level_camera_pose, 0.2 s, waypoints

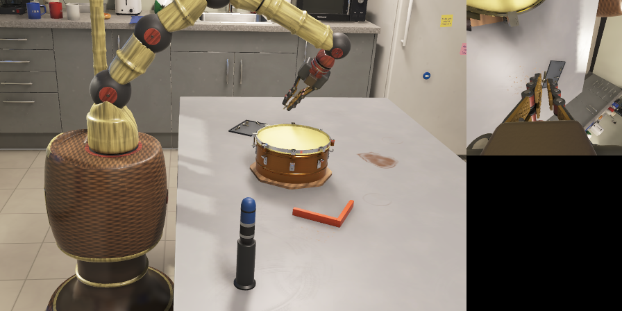R 211 533 1766, -45 80 41, -84 -53 11, 10. Base. Camera 694, 1 39 92, 100 -3 0
R553633692455580541416447511010 B500500500

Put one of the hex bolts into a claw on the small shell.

R557630683455570555414449495000
